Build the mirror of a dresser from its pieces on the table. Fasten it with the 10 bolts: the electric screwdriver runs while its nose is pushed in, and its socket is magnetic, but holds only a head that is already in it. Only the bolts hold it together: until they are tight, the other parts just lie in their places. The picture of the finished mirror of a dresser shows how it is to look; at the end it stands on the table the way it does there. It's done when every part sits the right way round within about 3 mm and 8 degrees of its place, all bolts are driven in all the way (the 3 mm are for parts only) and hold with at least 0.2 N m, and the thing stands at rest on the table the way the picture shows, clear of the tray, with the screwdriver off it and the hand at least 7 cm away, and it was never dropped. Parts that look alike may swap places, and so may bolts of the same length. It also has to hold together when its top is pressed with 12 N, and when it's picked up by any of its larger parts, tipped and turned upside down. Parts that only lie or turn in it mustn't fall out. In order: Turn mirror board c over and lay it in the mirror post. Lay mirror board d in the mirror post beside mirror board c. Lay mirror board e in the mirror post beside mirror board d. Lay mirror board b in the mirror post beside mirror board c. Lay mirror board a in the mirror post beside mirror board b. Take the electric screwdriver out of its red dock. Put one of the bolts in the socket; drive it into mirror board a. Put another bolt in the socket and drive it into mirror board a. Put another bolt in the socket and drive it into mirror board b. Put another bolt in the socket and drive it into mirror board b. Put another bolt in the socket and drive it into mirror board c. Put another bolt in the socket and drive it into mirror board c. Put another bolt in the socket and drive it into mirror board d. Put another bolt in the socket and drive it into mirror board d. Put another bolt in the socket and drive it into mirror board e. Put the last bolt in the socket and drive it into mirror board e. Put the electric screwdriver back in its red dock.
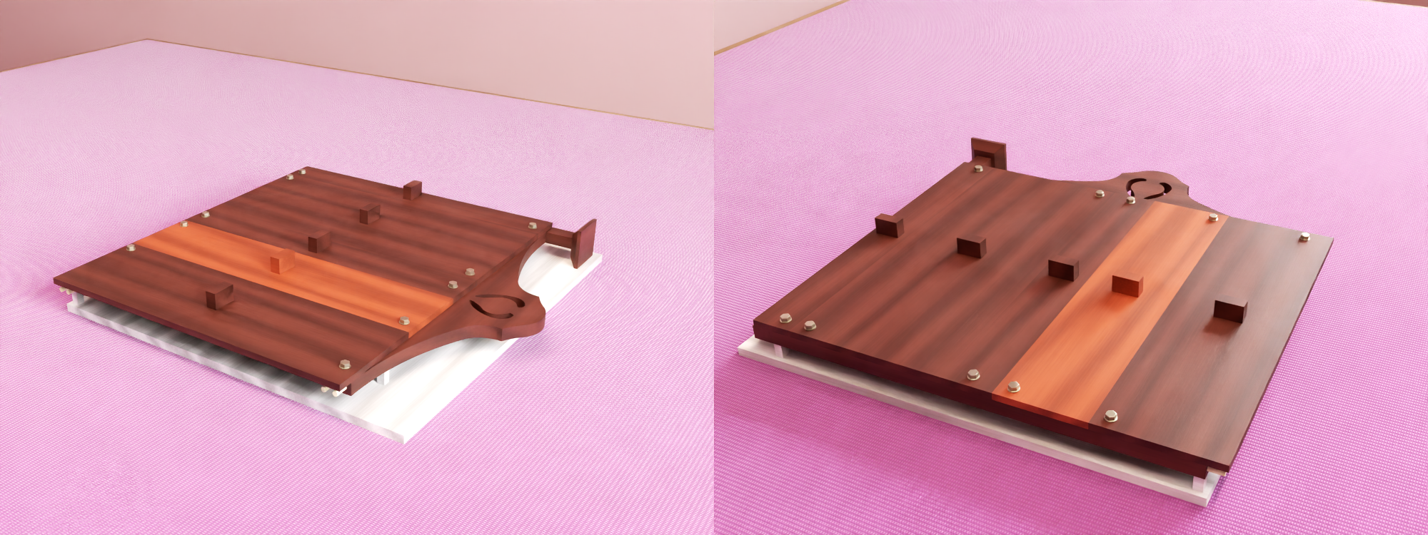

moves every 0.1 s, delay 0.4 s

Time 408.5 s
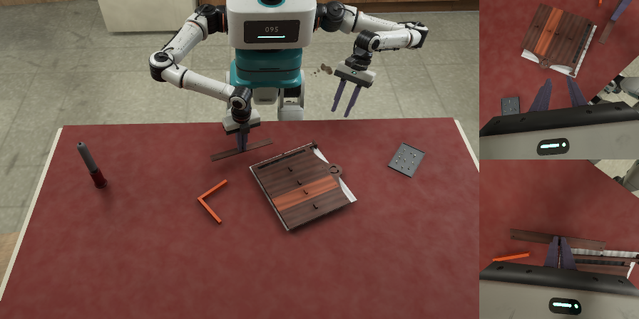C552 R497787490499600501592501538007e429713520 L583755505477591464417501556039e656719571

R542502496
R529505497499498500500
R514509499
R505508499
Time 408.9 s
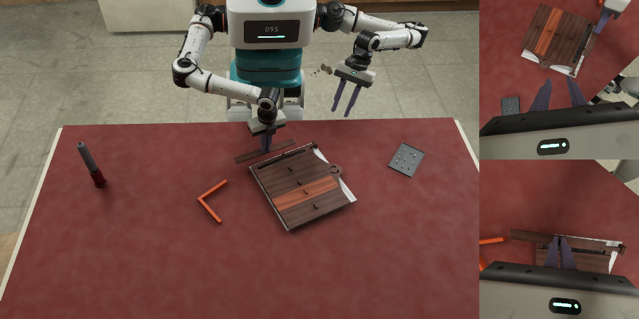C552 R516787489499600500591501541007e449714514 L583755505477591464417501556039e656719571

hold
hold
hold
hold
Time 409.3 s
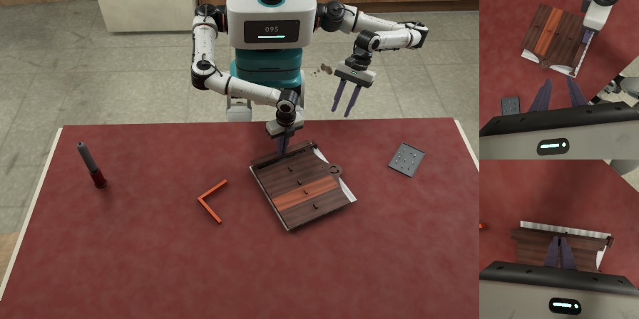C552 R532789487498600500590501544007e463716513 L583755505477591464417501556039e656719571

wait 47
R500503500
R501508500500500499500
R501511501
R500510500
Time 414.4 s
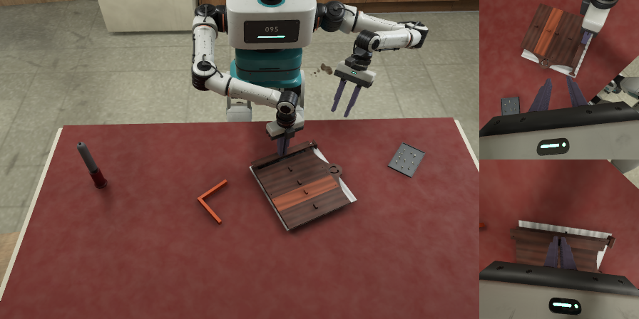C552 R533790487499600500590501544007e463716513 L583755505477591464417501556039e656719571

R500507500
R500504499
R500502499
R500501499
